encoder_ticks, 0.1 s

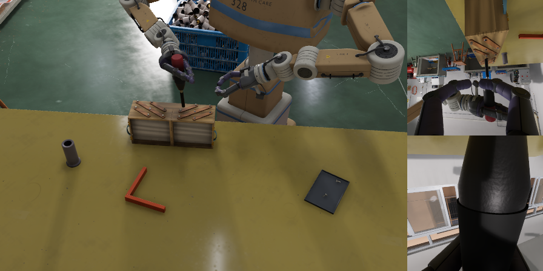R joints 61 35 -86 107 18 -18 -24, 523 -11 1069, 67 74 2, -74 67 10, 0, tips 0 24 142, 0 30 157. L joints 82 46 -98 123 -19 -12 -9, 389 32 979, 29 -81 -50, 94 34 0, 12, tips 0 14 130, 0 -14 131. Torso joints 497. Base. Camera 1282 576 1781, -60 -39 -70, -56 83 1
2742,2451,1074,3263,2249,1844,1780,0,0,24,142,0,30,157,2975,2574,929,3447,1835,1911,1940,12,0,14,130,0,-14,131,497,0,0,2048

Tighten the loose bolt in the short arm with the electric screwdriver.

2737,2441,1068,3282,2274,1780,1713,0,15,57,108,-14,-32,134,2975,2574,929,3447,1835,1911,1940,11,0,14,130,0,-14,131,497,0,0,2048
